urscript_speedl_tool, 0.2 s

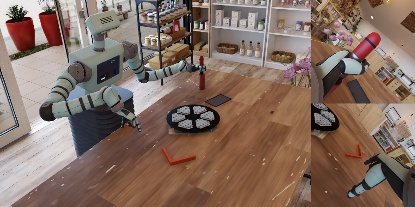R -180 856 1320, 0 100 0, 89 0 -45, 61, tips 13 -11 103, 13 89 104, 5 36 62. L 264 845 1966, 22 -6 -97, -97 5 -23, 0, tips 30 -55 86, 16 -30 60, 5 -29 59. Base. Camera 1007, -3 48 88, 100 7 0

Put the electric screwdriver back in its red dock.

speedl(in_tool([0.000, 0.000, 0.000, 0.00, 0.00, 0.00]), a=5) # right
rq_move(62) # right
set_thumb([0.000, 0.000, 0.000]) # right
set_index([0.000, 0.000, 0.000]) # right
set_middle([0.000, 0.000, 0.000]) # right
speedl(in_tool([-0.019, -0.005, 0.001, 0.00, 0.00, 0.00]), a=5) # left
rq_move(255) # left
set_thumb([0.000, 0.000, 0.000]) # left
set_index([0.000, 0.000, 0.000]) # left
set_middle([0.000, 0.000, 0.000]) # left
set_base([0.000, 0.000, 0.00])
